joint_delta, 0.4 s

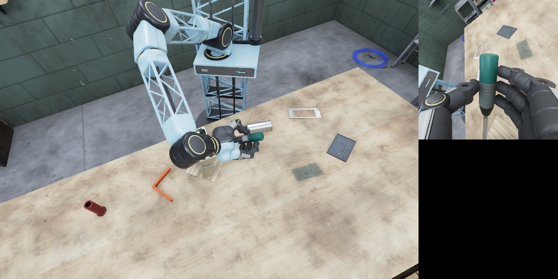R joints 23 57 54 78 6 89 17, 678 234 340, -62 52 -58, 77 30 -56, 25, tips 0 -26 176, 30 22 178, 0 22 178, -30 22 178. Torso joints 508. Base. Camera 1110 251 970, -53 -20 -82, -21 97 -10

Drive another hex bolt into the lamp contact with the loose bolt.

R650519554572562505382485t500524491i500487496m500486496r500486495
